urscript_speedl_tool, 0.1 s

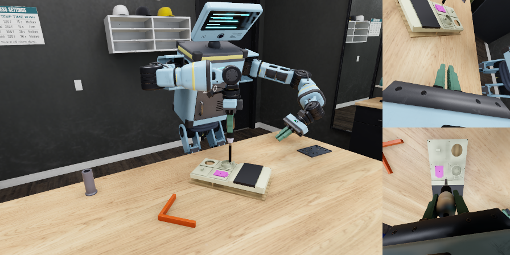R 143 289 860, -1 100 -1, 26 1 97, 34. L 408 409 1030, -80 59 -10, -37 -35 86, 7. Base. Camera 1294, -2 31 95, 100 5 0

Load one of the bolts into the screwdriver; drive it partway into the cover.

speedl(in_tool([-0.006, 0.007, 0.085, 0.00, 0.00, 0.00]), a=5) # right
rq_move(255) # right
speedl(in_tool([-0.104, -0.028, -0.072, 0.44, -0.27, -0.50]), a=5) # left
rq_move(235) # left
set_base([0.000, 0.000, 0.00])
